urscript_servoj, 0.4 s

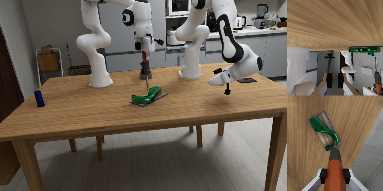R joints 34 1 4 126 0 53 -67, 482 -32 279, 1 1 -100, 97 26 1, 30. L joints -4 33 -8 116 31 91 12, 473 352 97, -63 -61 -48, 69 -73 1, 10. Camera 1608 -130 519, -92 6 -38, 9 99 -7
servoj([0.5962, 0.0169, 0.0641, 2.1936, 0.0006, 0.9220, -1.1731]) # right
rq_move(158) # right
servoj([-0.0695, 0.5747, -0.1480, 2.0217, 0.5336, 1.5811, 0.2145]) # left
rq_move(222) # left

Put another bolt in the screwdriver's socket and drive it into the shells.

servoj([0.5842, 0.0344, 0.0569, 2.2350, -0.0039, 0.8656, -1.1875]) # right
rq_move(255) # right
servoj([-0.0387, 0.5576, -0.1725, 1.9899, 0.2800, 1.5453, 0.0793]) # left
